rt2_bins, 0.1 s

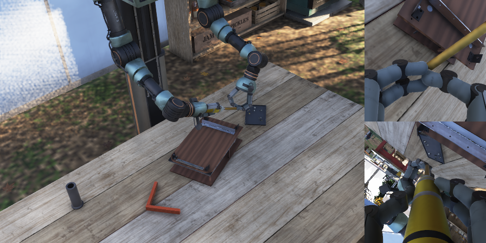R 444 -26 947, -1 88 -47, -73 -32 -60, 23, tips 0 -20 145, 12 20 146, -12 22 146. L 434 106 870, 1 -56 -83, -62 -65 44, 0, tips 0 5 128, 12 -5 130, -12 -4 130. Base. Camera 1488 -938 2012, -63 45 -63, 63 77 -8

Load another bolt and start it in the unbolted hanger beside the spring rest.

0 128 128 128 128 142 121 237 128 128 128 128 128 128 128 128 128 128 128 129 128 128 128 255 128 128 128 128 128 128 128 128 128 128 128 128
